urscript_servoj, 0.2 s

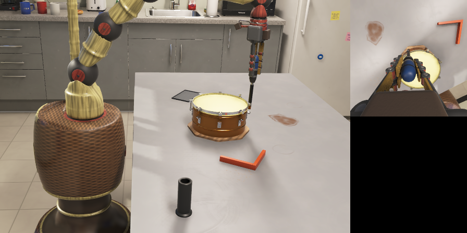R joints 11 30 6 62 0 81 24, 717 -134 265, 1 0 -100, -58 -82 -1, 30. Torso joints 45. Base. Camera 264 -1623 694, 9 92 -39, 100 -8 3
servoj([0.1948, 0.5286, 0.1090, 1.0779, 0.0001, 1.4179, 0.4179])
rq_move(197)
set_torso([0.045])
set_base([0.000, 0.000, 0.0000])

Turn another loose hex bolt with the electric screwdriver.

servoj([0.1952, 0.5370, 0.1111, 1.0753, 0.0043, 1.4165, 0.4165])
rq_move(254)
set_base([0.000, 0.000, -0.0001])
